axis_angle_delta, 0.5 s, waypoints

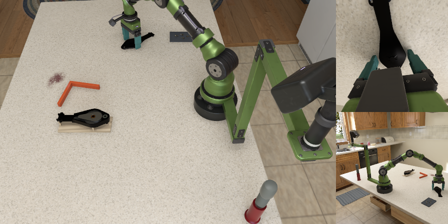R 332 -424 15, 2 2 -100, -60 80 0, 85. Camera 249 765 891, -5 -64 -77, -100 8 0

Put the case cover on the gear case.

position: 0.0 0.1 -0.1; rotation: -0.16 -0.51 -0.84 0.1; gripper: 4.5
